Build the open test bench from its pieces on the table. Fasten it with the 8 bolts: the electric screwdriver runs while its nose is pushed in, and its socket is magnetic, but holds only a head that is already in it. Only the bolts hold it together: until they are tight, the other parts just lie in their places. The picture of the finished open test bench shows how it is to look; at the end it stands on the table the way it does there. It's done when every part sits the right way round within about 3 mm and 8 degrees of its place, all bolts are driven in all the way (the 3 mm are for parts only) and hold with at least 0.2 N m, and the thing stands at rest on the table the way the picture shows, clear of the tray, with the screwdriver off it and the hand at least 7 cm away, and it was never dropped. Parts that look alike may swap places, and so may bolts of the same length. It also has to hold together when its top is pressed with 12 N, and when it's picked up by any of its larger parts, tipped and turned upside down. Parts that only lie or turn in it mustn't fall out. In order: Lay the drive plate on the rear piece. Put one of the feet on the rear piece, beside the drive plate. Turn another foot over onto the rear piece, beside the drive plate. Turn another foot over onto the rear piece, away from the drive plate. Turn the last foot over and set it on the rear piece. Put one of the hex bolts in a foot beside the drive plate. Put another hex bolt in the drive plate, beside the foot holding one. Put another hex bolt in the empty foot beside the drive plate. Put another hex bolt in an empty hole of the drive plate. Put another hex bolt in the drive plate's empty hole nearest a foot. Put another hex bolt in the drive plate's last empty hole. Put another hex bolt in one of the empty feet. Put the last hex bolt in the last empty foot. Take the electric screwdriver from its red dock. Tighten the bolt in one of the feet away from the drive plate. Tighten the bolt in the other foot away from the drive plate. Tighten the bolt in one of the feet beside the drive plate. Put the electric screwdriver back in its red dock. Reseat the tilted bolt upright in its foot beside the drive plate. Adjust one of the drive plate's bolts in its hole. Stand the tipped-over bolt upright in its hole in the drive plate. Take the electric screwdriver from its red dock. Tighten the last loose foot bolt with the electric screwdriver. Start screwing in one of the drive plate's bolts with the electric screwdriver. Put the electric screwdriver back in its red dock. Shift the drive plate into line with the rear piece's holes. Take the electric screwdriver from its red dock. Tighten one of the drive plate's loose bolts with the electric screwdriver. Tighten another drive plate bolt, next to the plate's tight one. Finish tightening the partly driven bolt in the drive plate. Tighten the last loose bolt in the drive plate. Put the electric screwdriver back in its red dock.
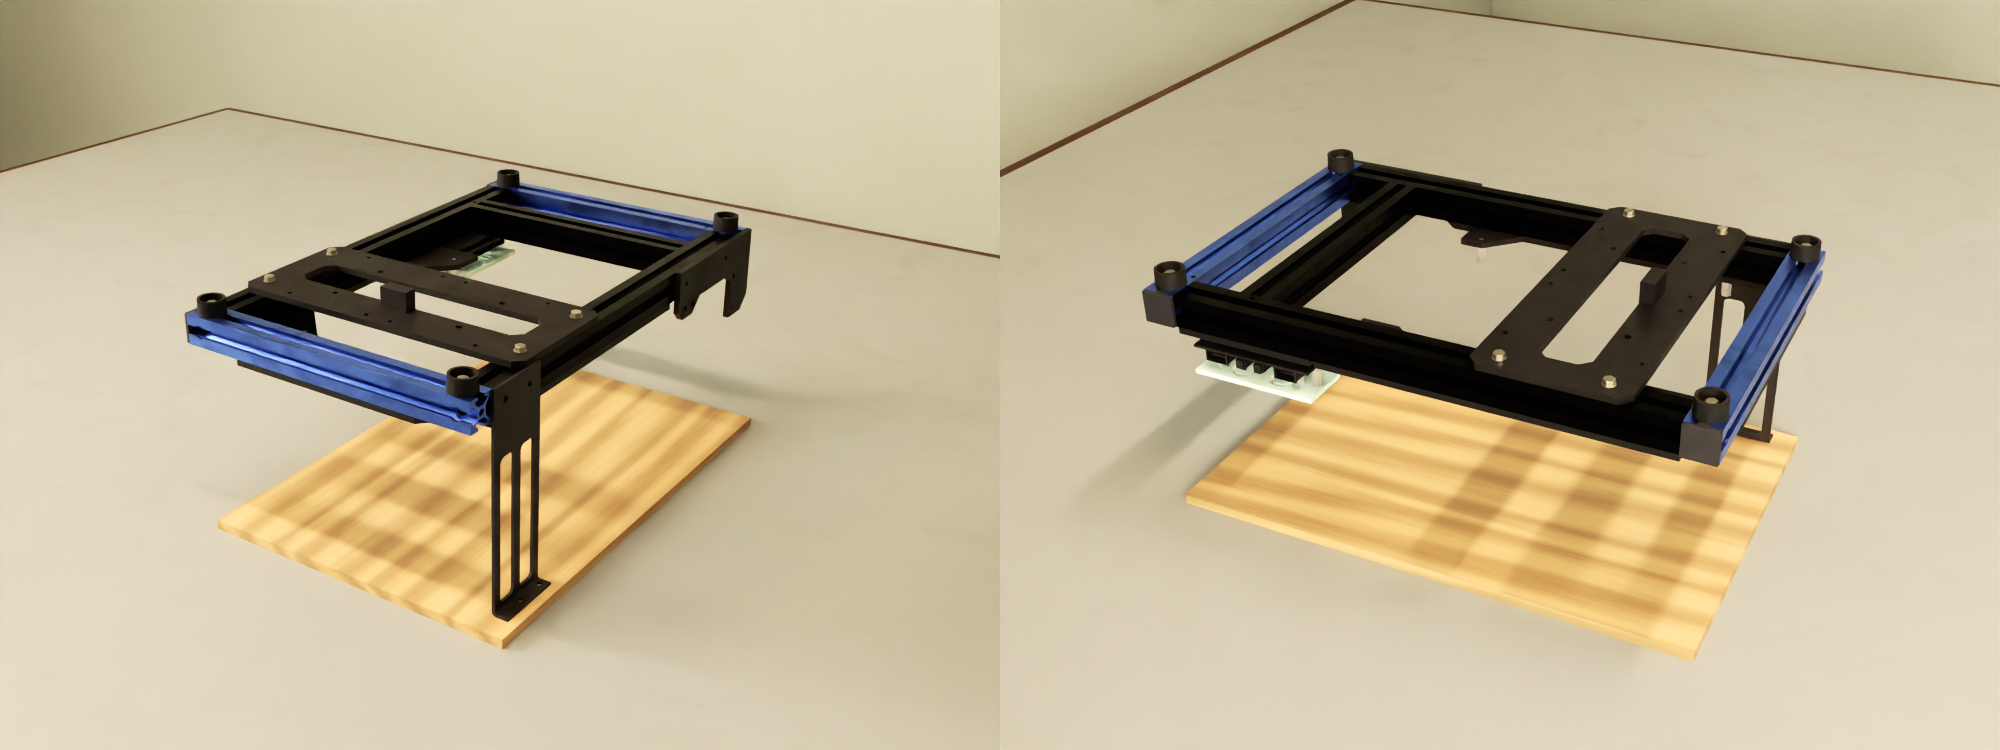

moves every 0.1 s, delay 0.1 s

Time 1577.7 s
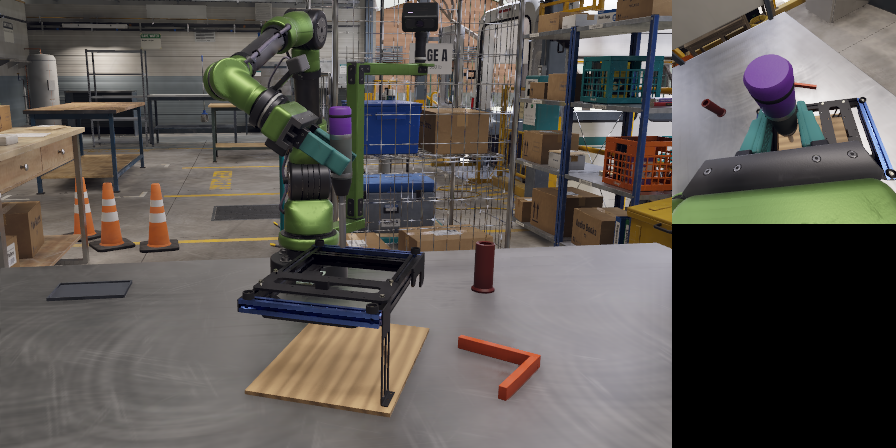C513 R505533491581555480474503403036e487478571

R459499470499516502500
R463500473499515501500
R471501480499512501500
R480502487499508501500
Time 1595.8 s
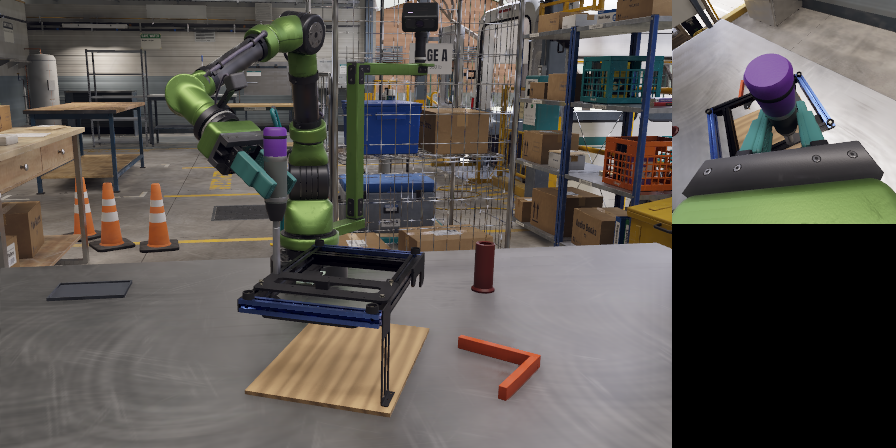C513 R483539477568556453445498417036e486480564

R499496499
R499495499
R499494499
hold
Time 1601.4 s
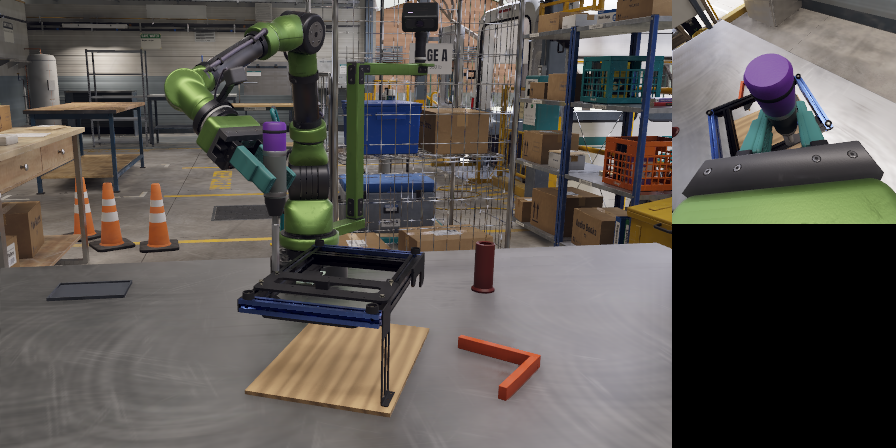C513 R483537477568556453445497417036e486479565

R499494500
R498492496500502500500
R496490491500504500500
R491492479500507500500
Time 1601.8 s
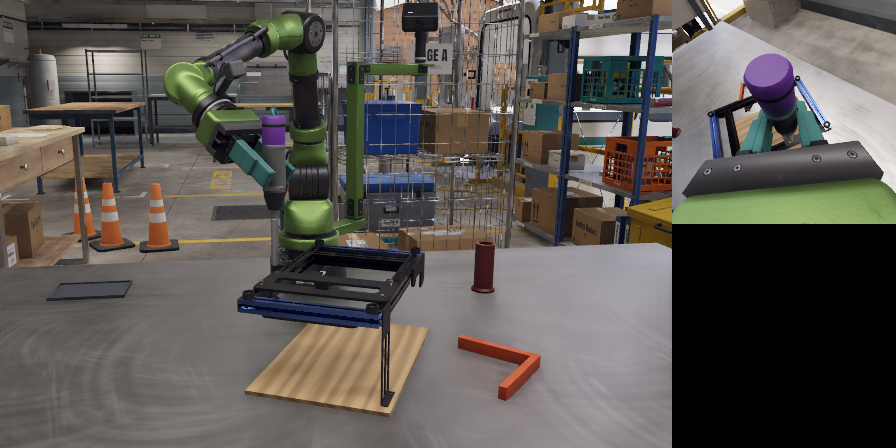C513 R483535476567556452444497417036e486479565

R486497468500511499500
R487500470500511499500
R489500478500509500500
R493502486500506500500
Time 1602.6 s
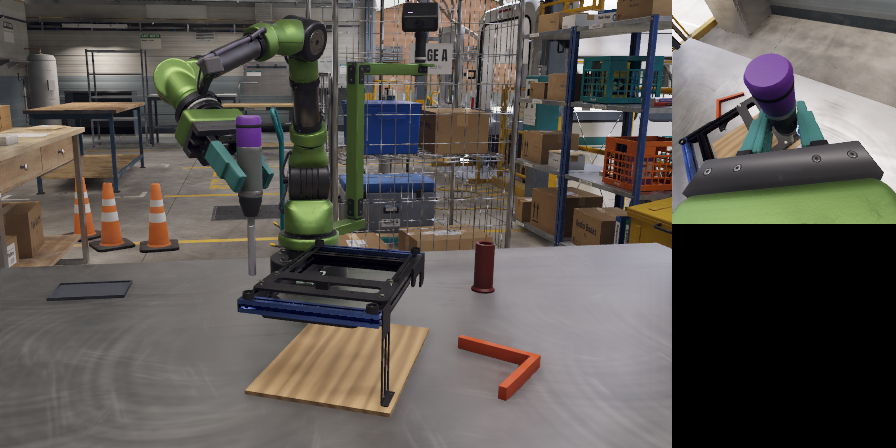C513 R476535461558556441429498429036e486483556

hold
R499499500
hold
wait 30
R500500501500500499500
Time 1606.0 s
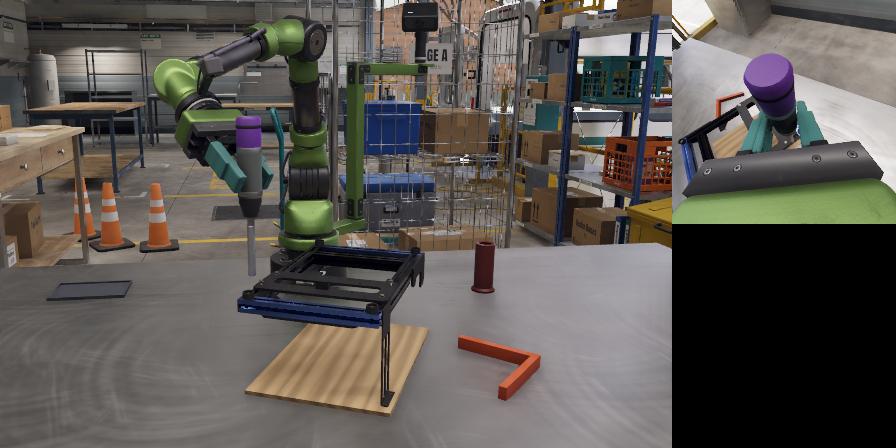C513 R476535461558557441430498429036e486483556

R501500502499500498500
R501500504499500497500
R500501505499500497500
R500502505500500497500
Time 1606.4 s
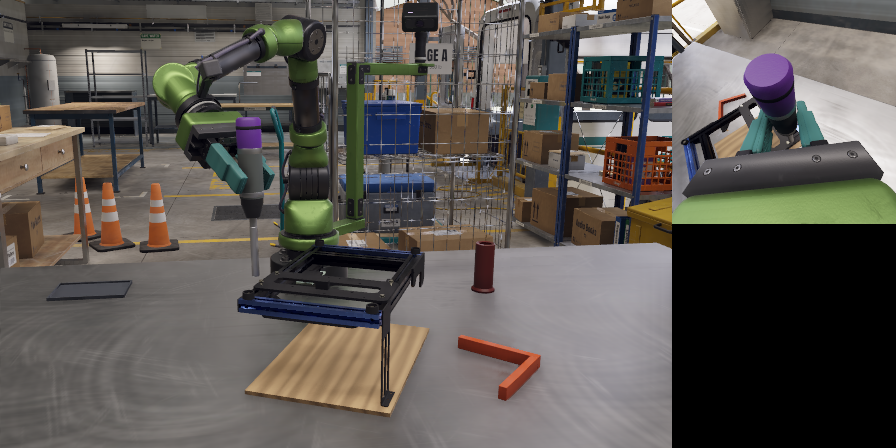C513 R476535462559554441429500429036e486482557

R501502504500500497500
R501501503
R501501503
hold
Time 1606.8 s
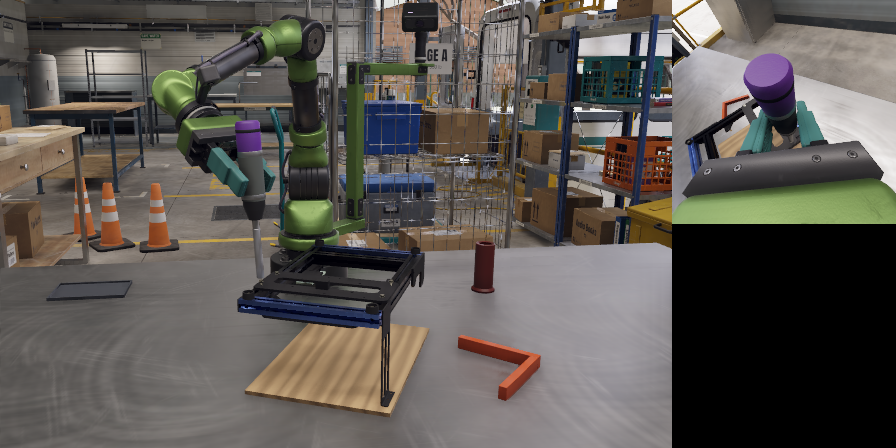C513 R476536464561552440429502429036e486482557

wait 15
R500500500
R500502500
R499503500
R499503501
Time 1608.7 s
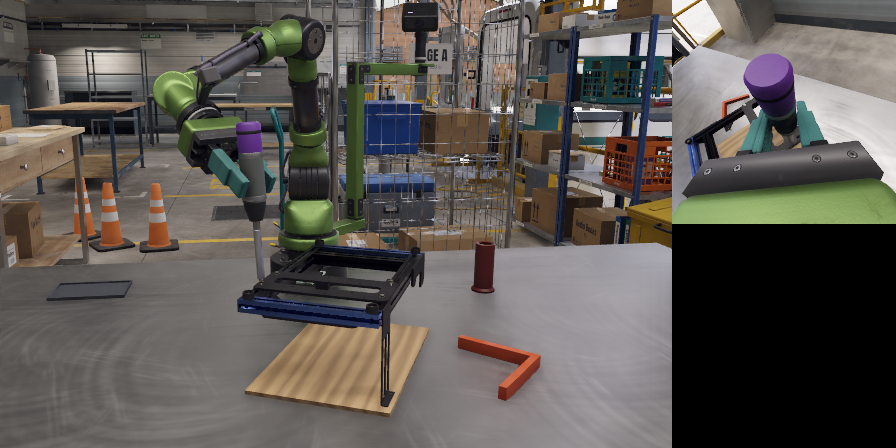C513 R477537464561552441429502429036e486482557

hold
hold
R501503500
hold
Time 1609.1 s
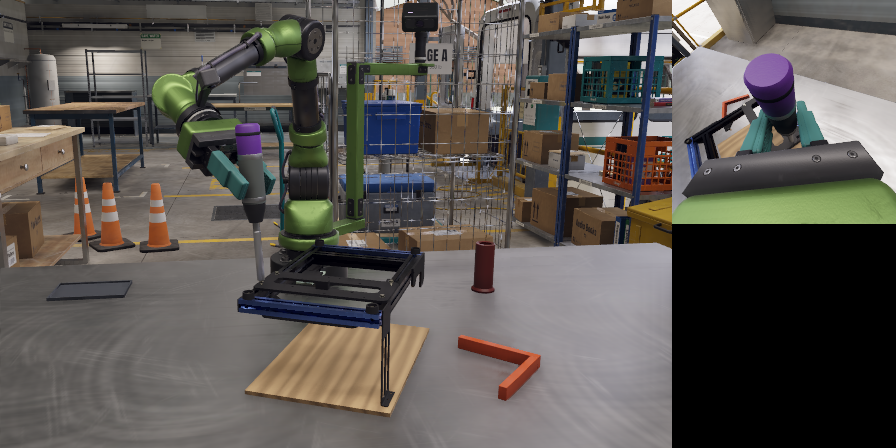C513 R476537464561552440429502429036e486482557

hold
R501502501
hold
hold
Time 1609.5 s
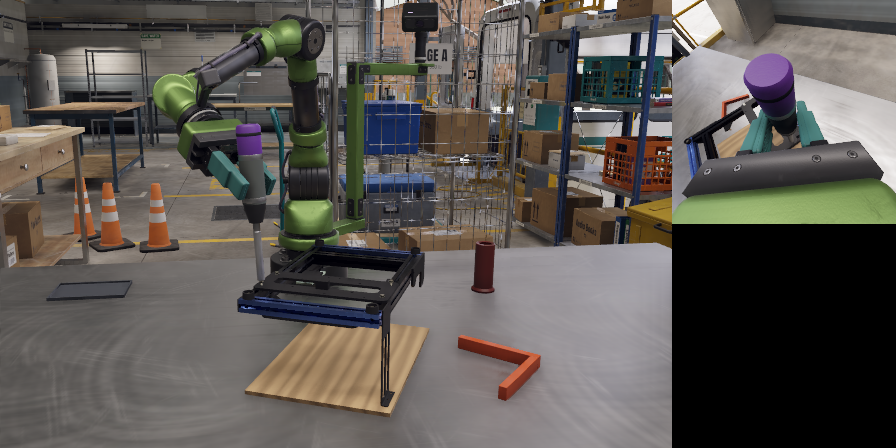C513 R477537464561552440429501429036e486482557

hold
hold
hold
hold
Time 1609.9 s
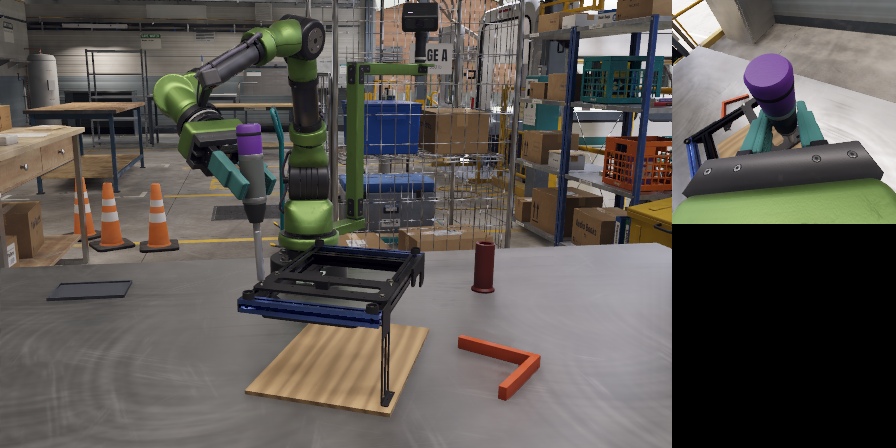C513 R477537464561552440429501429036e486482558

hold
hold
hold
hold
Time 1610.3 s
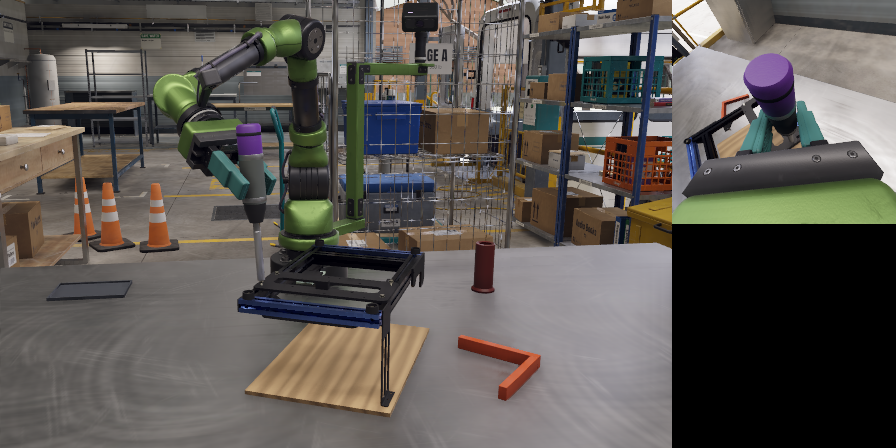C513 R477537464561552440429501429036e486482558

R502504500501500501500
R504505499501500502500
R505506499501500504500
R505507500501500504500
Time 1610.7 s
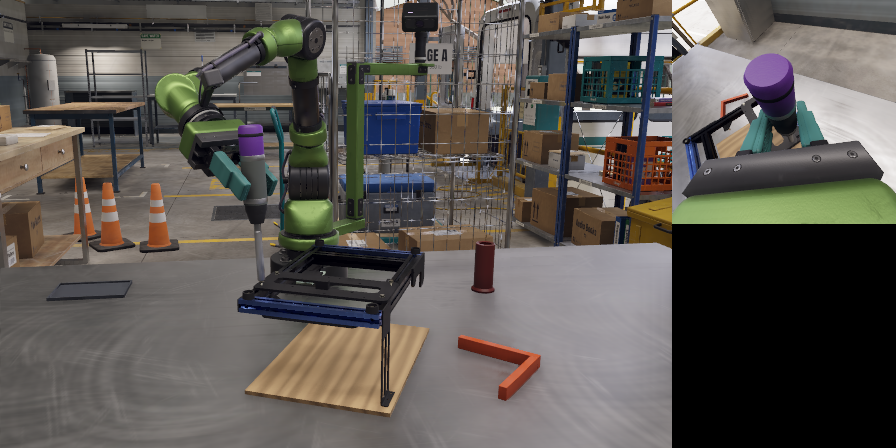C513 R477538464560553440429501429036e486482558

R504507500501500503500
R503507500
R501507500
hold
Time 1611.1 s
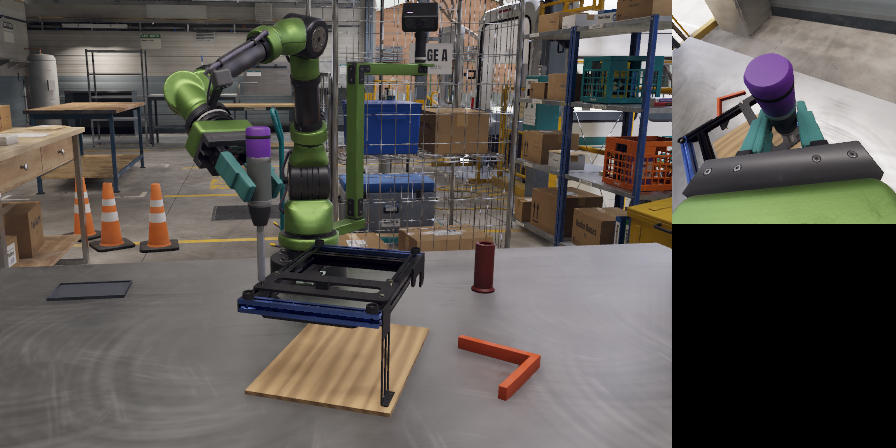C513 R479538464558555440429498429036e487481559

R500506500
hold
R501506500
hold
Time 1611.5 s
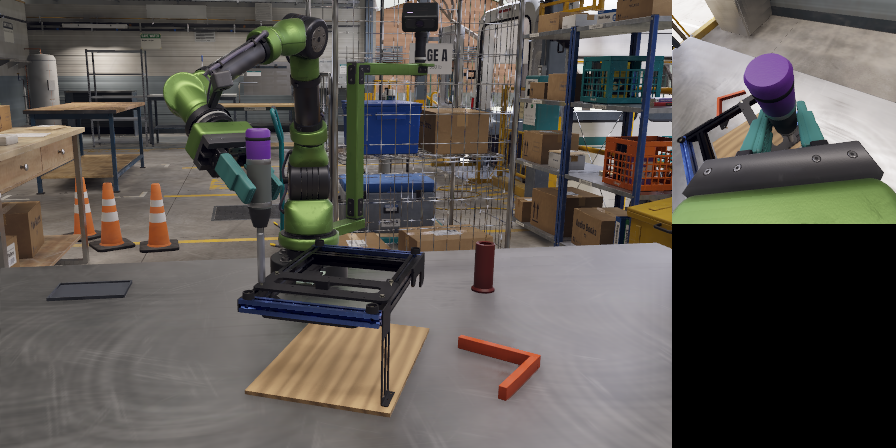C513 R479539464558556440429498429036e487481559

hold
hold
hold
hold
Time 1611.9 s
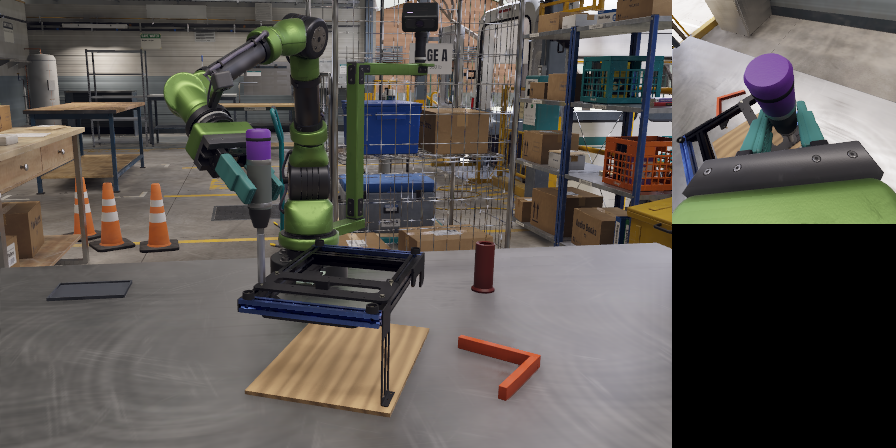C513 R479539464558556440429498429036e487481559

hold
hold
R500506500
hold
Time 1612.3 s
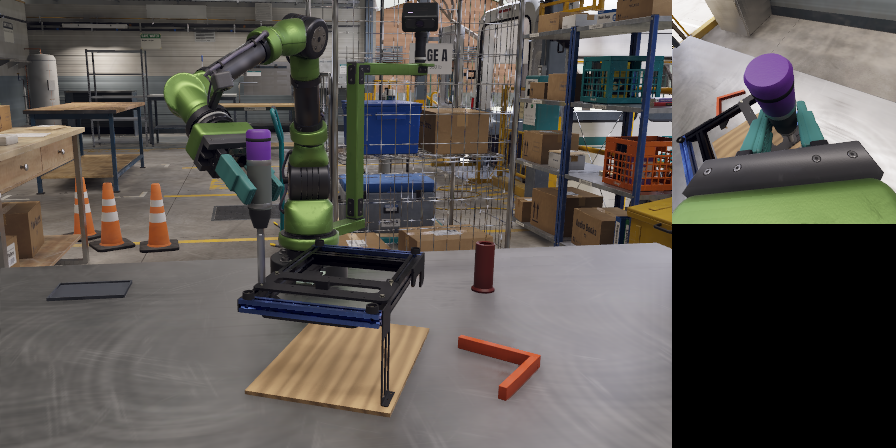C513 R479539464558556440429498429036e487481559

R501507500
hold
hold
hold
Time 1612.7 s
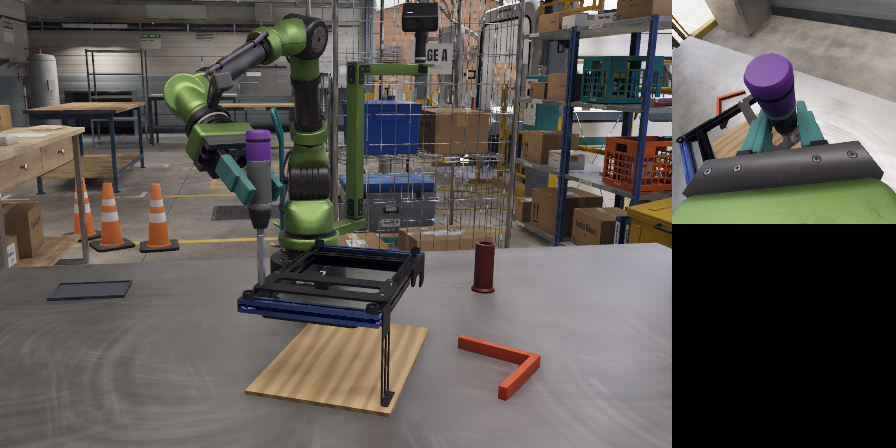C513 R479539464558556440429498429036e487482559

hold
R501507500
hold
hold
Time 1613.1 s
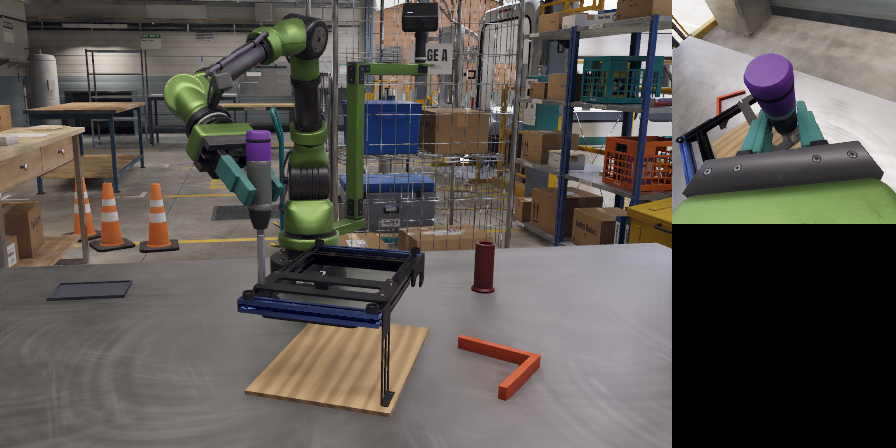C513 R479539464558556440429498429036e487482559

hold
hold
R501507500
hold
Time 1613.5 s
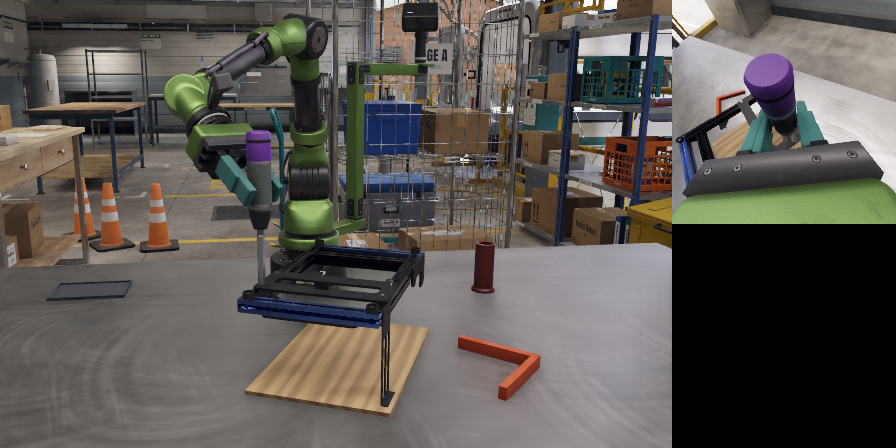C513 R479540464558556440429498429036e487482559

hold
R501507501
hold
R501507500
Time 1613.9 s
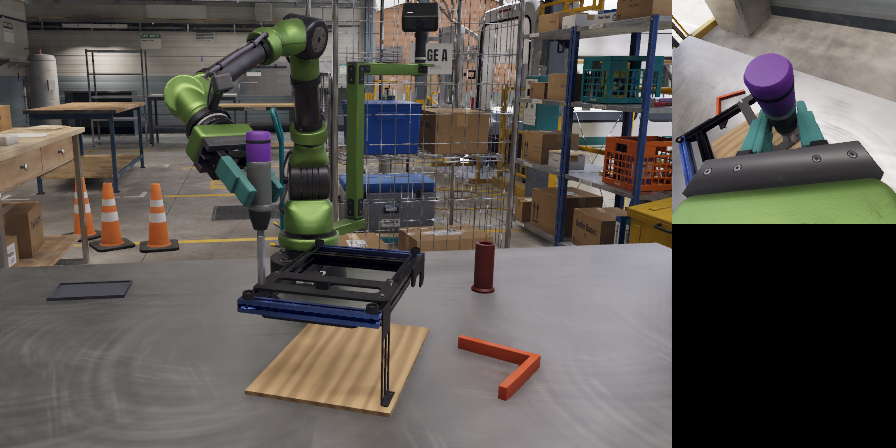C513 R479540464558556440429498429036e487482559

hold
R501508500
hold
R500507500
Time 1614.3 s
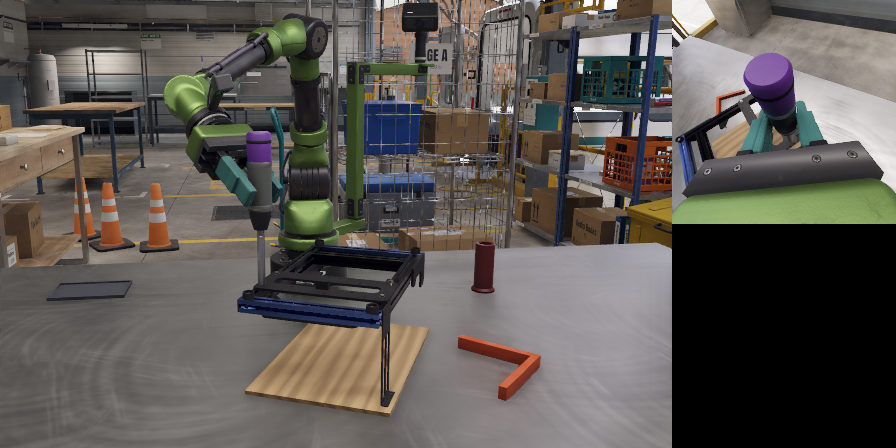C513 R479540464558556441430498429035e487482558

hold
hold
R501508500
hold
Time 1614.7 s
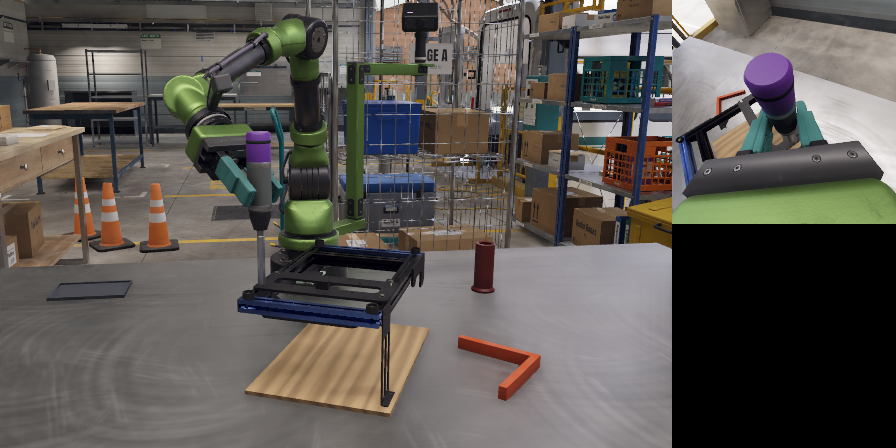C513 R479540464558555440429498429035e487482559

hold
hold
hold
hold
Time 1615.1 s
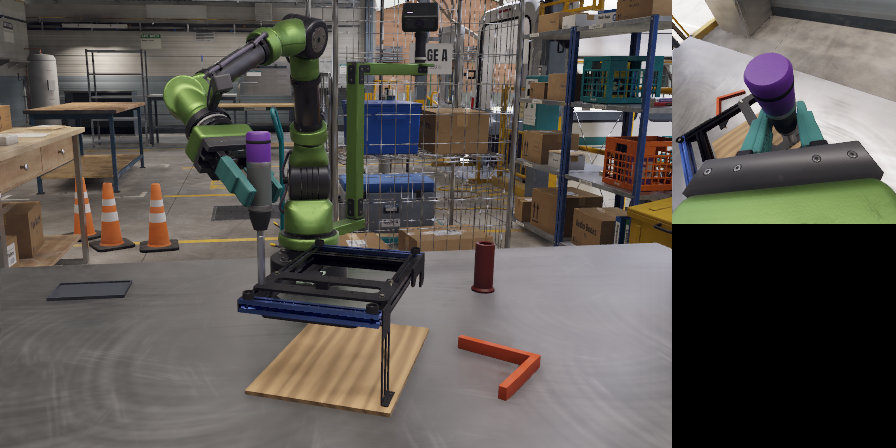C513 R479540464558555440429498429035e487482559

hold
hold
hold
hold
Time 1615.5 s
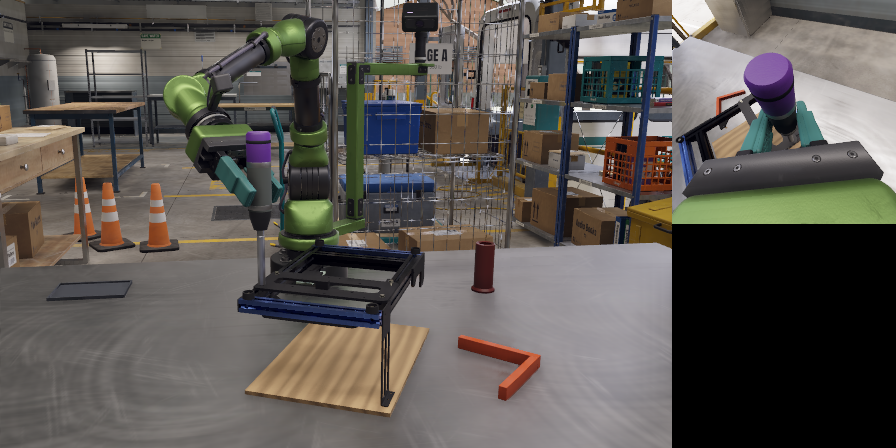C513 R479540464558555440429498429035e487482559

hold
hold
hold
hold
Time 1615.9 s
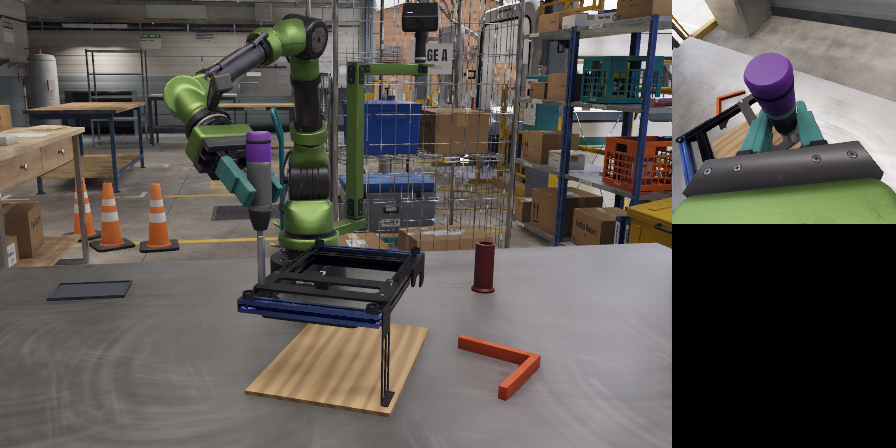C513 R479540464558555440429498429035e487482559

hold
hold
hold
hold
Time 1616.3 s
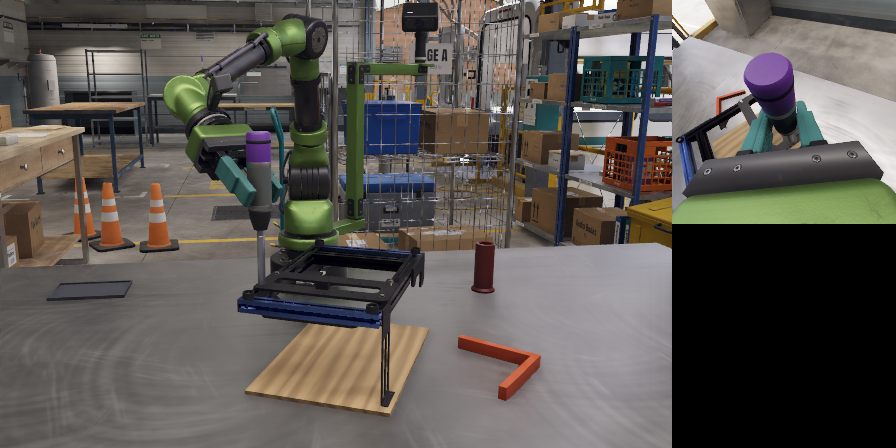C513 R479540464558555440429498429035e487482559

hold
hold
hold
hold
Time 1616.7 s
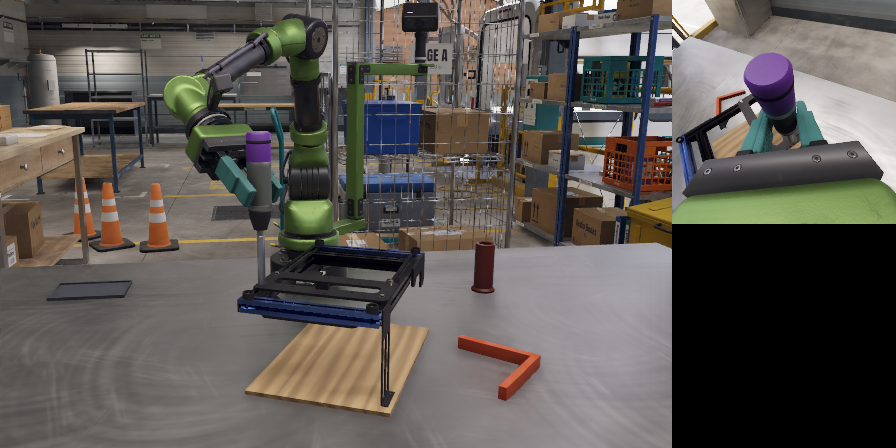C513 R479540464558555440429498429035e487482559

hold
hold
hold
hold
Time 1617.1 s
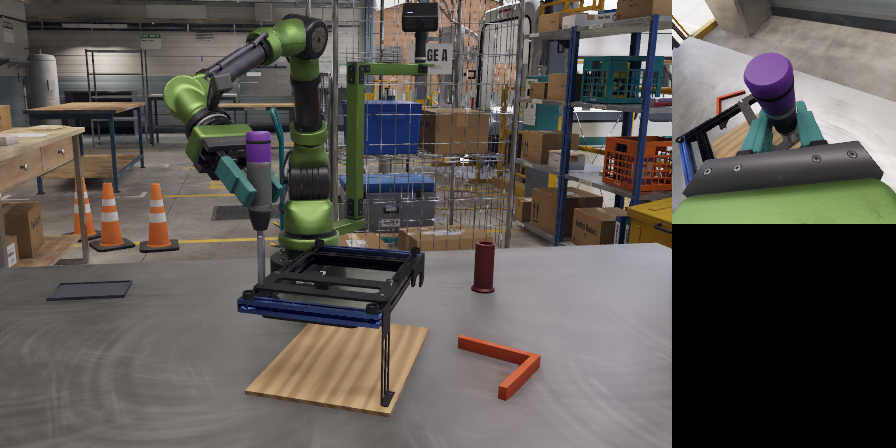C513 R479540464558555440429498429035e487482559

hold
hold
hold
hold
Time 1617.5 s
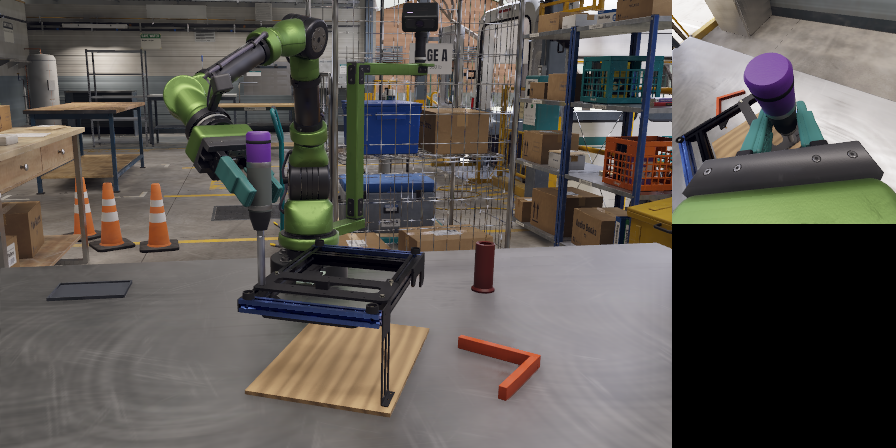C513 R479540464558555440429498429035e487482559

hold
hold
hold
hold
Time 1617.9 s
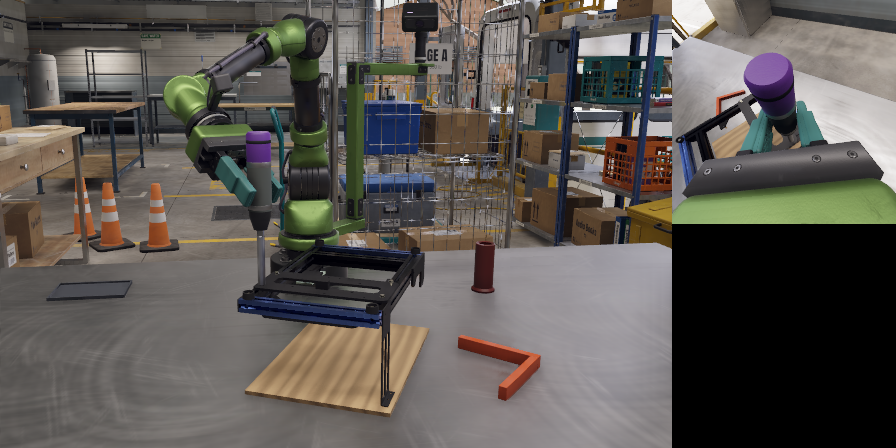C513 R479540464558555440429498429035e487482559

hold
hold
hold
hold
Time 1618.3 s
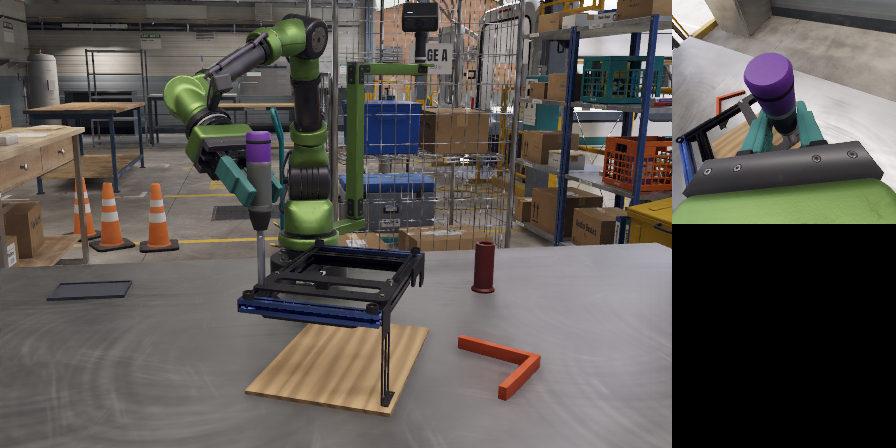C513 R479540464558555440429498429035e487482559

hold
hold
hold
hold
